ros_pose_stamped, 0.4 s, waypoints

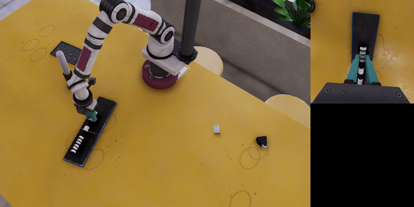R 383 -61 821, -1 0 -100, -29 96 0, 18. Camera 673 495 1875, -41 -32 -85, -62 79 0
pose: {position: {x: 0.3833, y: -0.0608, z: 0.8208}, orientation: {x: 0.145, y: -0.989, z: 0.000, w: 0.005}}
gripper: {position: 0.0177}

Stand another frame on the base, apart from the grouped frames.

pose: {position: {x: 0.3827, y: -0.0600, z: 0.8188}, orientation: {x: 0.145, y: -0.989, z: 0.001, w: 0.005}}
gripper: {position: 0.0327}
